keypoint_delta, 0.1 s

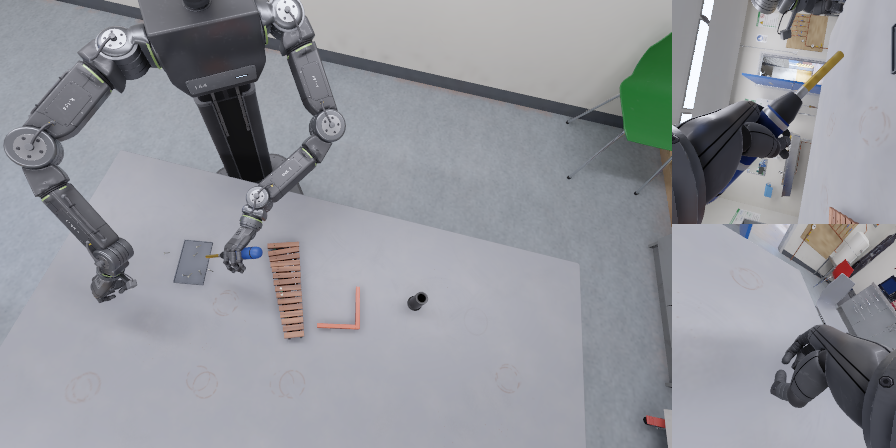R -589 1063 224, 6 100 1, -82 5 -57, 4, tips 15 28 90, 15 52 92, 6 36 62, -8 34 55, -18 33 50. L -225 980 285, 15 62 -77, 70 48 52, 0, tips 14 -48 100, 18 -59 103, 4 -34 102, -10 -49 102, -23 -48 90. Base. Camera 1137, 5 92 40, 100 -5 0

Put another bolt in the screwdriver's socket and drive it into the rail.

R495524497484502497490500505t500500500i500500500m500500500r500500500l500500500 L500499500500501501500501501t500488494i500503499m501504498l500499500 B500500500
